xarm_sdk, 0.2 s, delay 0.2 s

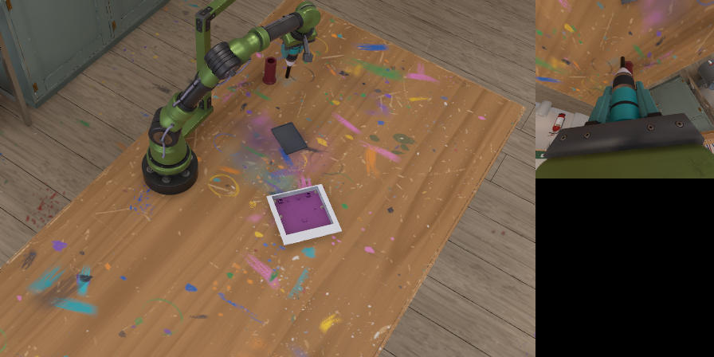R 134 441 258, -29 23 -93, -52 -85 -5, 39. Camera 841 -889 1657, -29 51 -81, 83 56 6
arm.set_servo_cartesian([133.6, 441.2, 258.1, -177.0, 21.3, -30.1])
arm.set_gripper_position(350)

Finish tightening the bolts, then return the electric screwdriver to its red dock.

arm.set_servo_cartesian([82.2, 486.5, 256.9, -179.4, 23.1, -14.8])
arm.set_gripper_position(263)
